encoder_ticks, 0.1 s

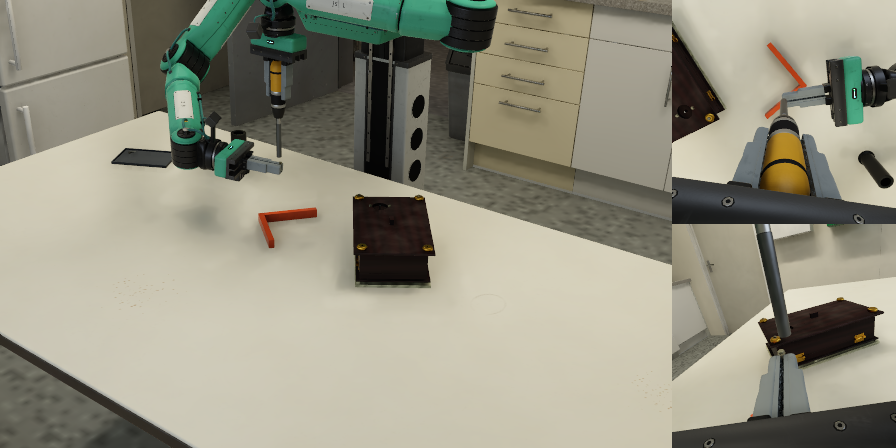R joints 46 11 -69 63 -43 62 -99, 545 145 138, -34 93 -9, 94 35 -1, 2. L joints 84 40 -80 110 86 -96 69, 546 157 310, 3 -1 -100, 0 -100 1, 30. Torso joints 710. Base. Camera 1821 1258 860, -71 -53 -45, -60 80 1
2571,2175,1268,2769,1554,2750,920,2,3000,2507,1133,3301,3026,954,2834,30,710,0,0,2048

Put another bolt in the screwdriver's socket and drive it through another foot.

2571,2175,1268,2770,1554,2750,920,0,2998,2507,1132,3305,3023,954,2838,20,710,0,0,2048
